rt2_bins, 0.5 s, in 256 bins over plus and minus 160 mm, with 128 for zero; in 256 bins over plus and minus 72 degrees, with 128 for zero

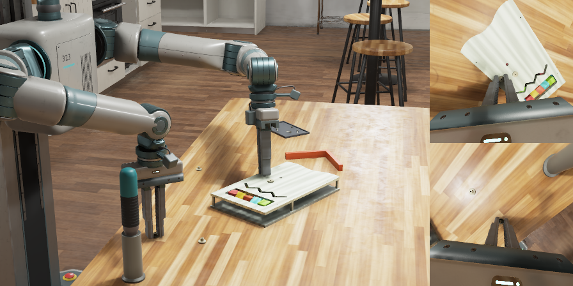R 504 -346 16, 0 0 -100, -72 -69 0, 14. L 661 9 54, 8 -14 -99, 52 -84 16, 16. Base. Camera 1137 -1681 720, -32 89 -32, 94 34 -1

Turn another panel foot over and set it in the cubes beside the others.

0 128 128 128 128 128 128 227 129 126 127 137 133 128 255 128 128 128
